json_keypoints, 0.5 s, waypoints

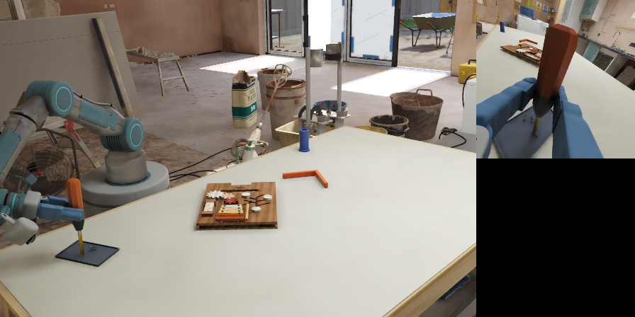R 464 -392 136, 46 83 -31, 87 -49 0, 33. Base. Camera 1688 -879 713, -71 62 -34, 67 74 -5
{"arm": {"points": [408.7, -491.6, 172.2, 441.1, -378.9, 135.4, 487.6, -404.8, 135.6]}, "base": [0.0, 0.0, 0.000]}

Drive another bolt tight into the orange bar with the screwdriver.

{"arm": {"points": [348.6, -524.1, 173.2, 394.0, -417.6, 135.9, 427.2, -439.1, 136.0]}}
